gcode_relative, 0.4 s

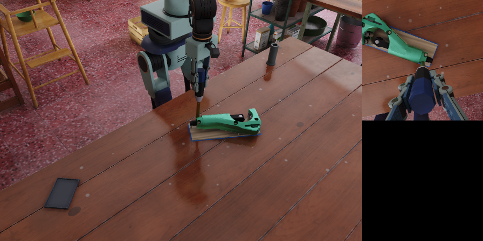R 389 -216 213, 0 0 -100, 3 -100 0, 31. Base. Camera 1040 -878 880, -55 49 -68, 66 75 0

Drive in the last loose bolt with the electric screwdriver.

G91 G1 X0.1 Y-0.9 Z-1.2 A0.0 B0.0 C0.0 S0.4
